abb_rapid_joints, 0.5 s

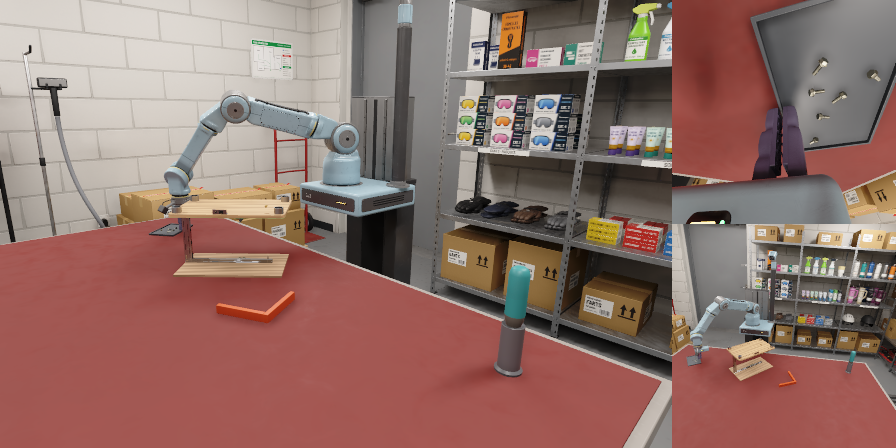R joints 23 69 -16 79 15 41 82, 572 -319 17, 1 -1 -100, 61 -79 1, 3. Torso joints 588. Base. Camera 1219 1221 450, -66 -71 -26, -73 68 1
MoveAbsJ [22.7,68.8,-15.8,78.9,15.2,40.8,82.0], vmax, fine, tool0;
g_MoveTo 2.9;
Set_torso [588.3];
Set_base [0.0,0.0,0.0];

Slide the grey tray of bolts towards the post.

MoveAbsJ [22.3,67.6,-15.2,82.5,16.2,38.7,82.0], vmax, fine, tool0;
g_MoveTo 0.3;
Set_base [0.0,-0.1,0.0];
